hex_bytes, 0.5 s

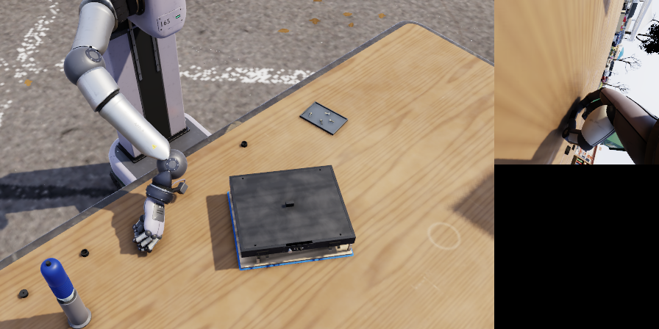R -246 1025 623, -71 67 -22, 33 4 -94, 6, tips 15 25 90, 15 51 91, 6 36 59, -8 34 53. Base. Camera 1788, 1 77 64, 100 -1 0

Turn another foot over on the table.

7F87F27F380C82081BF688008008008008008008018017F2800800800800800800
